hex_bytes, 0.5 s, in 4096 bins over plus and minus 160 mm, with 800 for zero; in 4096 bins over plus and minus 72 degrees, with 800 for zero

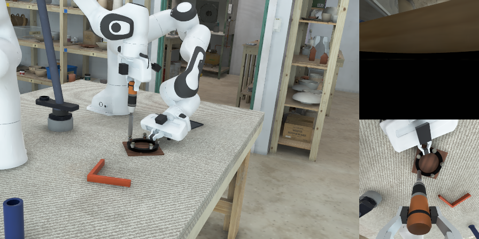R -144 293 1338, 0 100 0, 55 1 -83, 32. L -58 492 1366, -55 41 -73, 80 0 -60, 0. Camera 528, 3 29 96, 100 -9 0

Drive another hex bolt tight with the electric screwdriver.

7F07FE846800800800FBE800800800800800800FFF
